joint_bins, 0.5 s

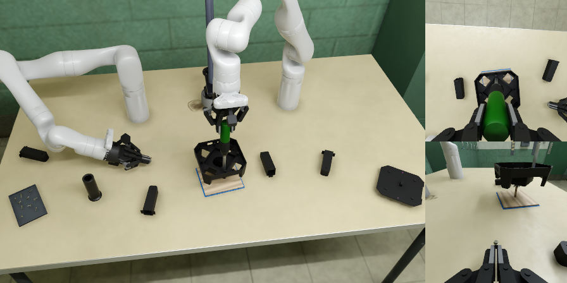R joints -78 82 -60 116 17 45 106, 356 -297 51, 0 88 -47, 100 0 0, 2. L joints 48 35 19 57 -11 90 -35, 489 -15 320, 0 0 -100, 5 -100 0, 31. Camera 1292 -143 1121, -68 7 -73, 12 99 -1

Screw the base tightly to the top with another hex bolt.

128 128 128 128 128 128 128 0 124 125 124 100 125 155 131 0
